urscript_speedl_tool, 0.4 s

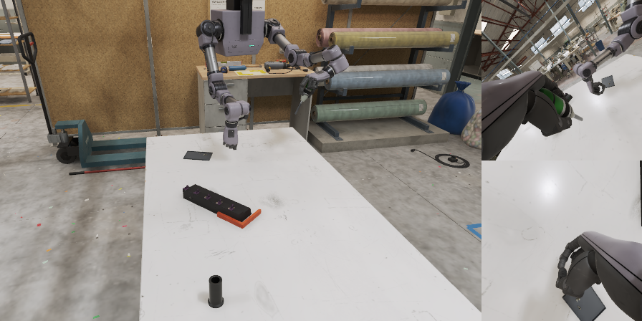R -38 747 1671, -18 74 65, 12 68 -73, 0, tips 15 40 108, 21 51 110, 5 44 67, -12 41 59, -27 39 54. L 334 452 1654, -36 92 -14, 85 38 36, 28, tips 14 -25 124, 22 -68 125, 5 -68 125, -12 -43 56, -28 -40 51. Base. Camera 831, 1 45 89, 100 -2 0

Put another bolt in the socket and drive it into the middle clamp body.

speedl(in_tool([0.062, 0.001, -0.035, 0.00, -0.15, -0.70]), a=5) # right
rq_move(254) # right
set_thumb([0.000, 0.000, 0.000]) # right
set_index([0.000, 0.000, 0.000]) # right
set_middle([0.000, 0.000, 0.000]) # right
set_ring([0.000, 0.000, 0.000]) # right
set_little([0.000, 0.000, 0.000]) # right
speedl(in_tool([0.000, 0.000, 0.000, 0.00, 0.00, 0.00]), a=5) # left
rq_move(218) # left
set_thumb([0.000, 0.000, 0.000]) # left
set_index([0.000, 0.000, 0.000]) # left
set_middle([0.000, 0.000, 0.000]) # left
set_ring([0.000, 0.000, 0.000]) # left
set_little([0.000, 0.000, 0.000]) # left
set_base([0.000, 0.000, 0.000])
